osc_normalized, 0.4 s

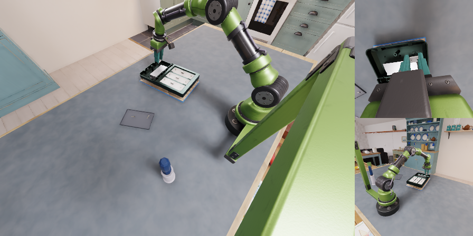R 594 -15 86, 20 3 -98, 17 -98 0, 23. Camera 27 448 533, 36 -41 -84, -75 -67 0

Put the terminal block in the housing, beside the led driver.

[0.034, -0.024, -0.173, 0.000, 0.006, -0.020, 0.99]
